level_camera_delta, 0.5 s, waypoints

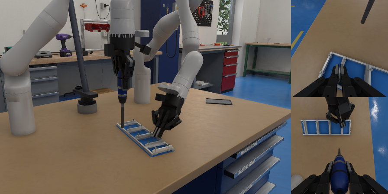R -72 157 761, -1 100 0, 48 0 -88, 31. L 50 350 810, -44 74 -50, -75 0 66, 4. Camera 408, 0 26 96, 100 -1 0

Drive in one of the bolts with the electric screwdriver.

R609525498500500499469 L500501500500500500503
